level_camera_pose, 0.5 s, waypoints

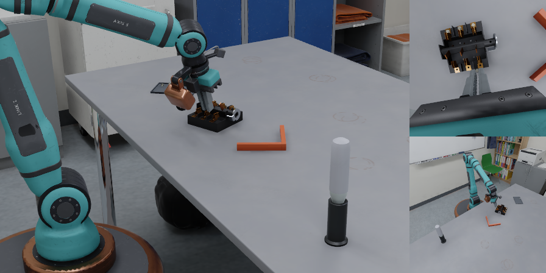R -16 686 1808, 18 95 25, 78 1 -62, 7. Base. Camera 764, -1 40 92, 100 3 0
R496671702518595525578501438007 B500500500

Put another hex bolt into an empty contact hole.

R498675701521595525576500435004 B500501500
